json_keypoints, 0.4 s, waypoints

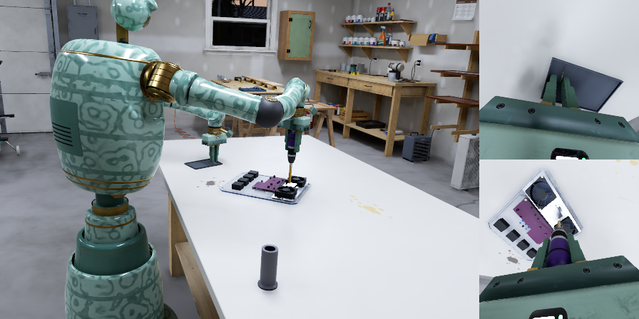R 503 -421 182, 0 1 -100, -7 -100 -1, 32. L 570 48 22, -1 0 -100, -100 8 1, 12. Base. Camera -716 -1223 557, 72 63 -28, 66 -75 4
{"right": {"points": [502.3, -421.4, 302.4, 504.3, -395.0, 182.5, 500.9, -446.5, 182.3]}, "left": {"points": [570.3, 48.5, 141.9, 553.8, 49.7, 22.0, 585.3, 47.1, 21.8]}, "base": [0.0, 0.0, 0.000]}

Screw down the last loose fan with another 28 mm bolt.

{"right": {"points": [502.2, -421.3, 303.3, 503.2, -410.7, 183.3, 501.9, -430.7, 183.2]}, "left": {"points": [561.4, 45.6, 158.0, 546.1, 46.3, 38.0, 577.5, 43.1, 38.1]}, "base": [0.1, 0.2, 0.000]}
